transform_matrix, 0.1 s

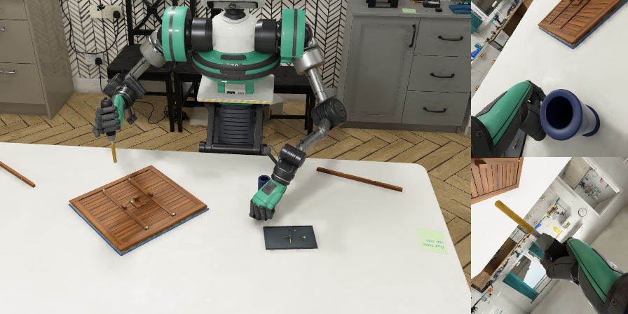R 558 -378 284, 63 -77 -5, 77 63 -11, 0, tips 35 65 102, 20 38 69, 5 35 70, -9 30 66, -21 29 64. L 570 133 -4, -4 5 -100, -66 75 6, 0, tips 18 -39 106, 19 -52 108, 6 -44 66, -10 -40 59, -21 -40 53. Base. Camera 1854 163 1027, -84 -8 -53, -9 100 0
right matrix: -0.115 0.767 0.631 0.558 -0.028 0.633 -0.774 -0.378 -0.993 -0.107 -0.052 0.284; gripper: 0.000; thumb: 0.035 0.065 0.102; index: 0.020 0.038 0.069; middle: 0.005 0.035 0.070; ring: -0.009 0.030 0.066; little: -0.021 0.029 0.064
left matrix: -0.748 -0.662 -0.044 0.570 -0.664 0.747 0.046 0.133 0.002 0.063 -0.998 -0.004; gripper: 0.000; thumb: 0.018 -0.039 0.106; index: 0.019 -0.052 0.108; middle: 0.006 -0.044 0.066; ring: -0.010 -0.040 0.059; little: -0.021 -0.040 0.053
base: 0.000 0.000 0.000

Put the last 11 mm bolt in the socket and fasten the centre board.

right matrix: -0.119 0.766 0.631 0.558 -0.024 0.633 -0.774 -0.377 -0.993 -0.107 -0.057 0.284; thumb: 0.034 0.070 0.099; index: 0.020 0.044 0.055; middle: 0.006 0.043 0.056; ring: -0.010 0.041 0.055; little: -0.022 0.041 0.048
left matrix: -0.748 -0.663 -0.044 0.570 -0.664 0.746 0.047 0.134 0.002 0.065 -0.998 -0.004; thumb: 0.018 -0.042 0.104; index: 0.019 -0.049 0.106; middle: 0.006 -0.045 0.065; ring: -0.010 -0.042 0.058; little: -0.021 -0.041 0.052
